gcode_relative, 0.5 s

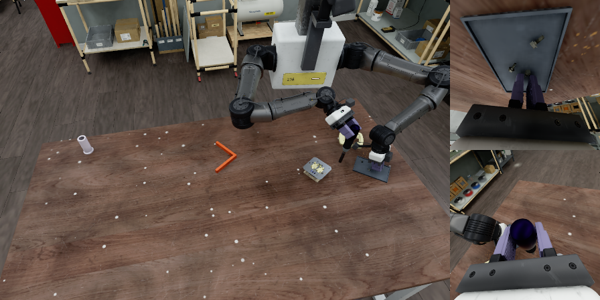R 502 101 1018, 69 58 -43, 64 -77 0, 37. L 497 287 785, 18 19 -97, -72 69 0, 9. Base. Camera 1288 -386 1824, -66 -1 -75, 1 100 -2

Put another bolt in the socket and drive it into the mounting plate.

T1 G91 G1 X0.0 Y0.0 Z0.0 A0.0 B0.0 C0.0 S27.2
T2 G91 G1 X1.2 Y1.3 Z-6.8 A0.0 B0.0 C0.0 S0.3
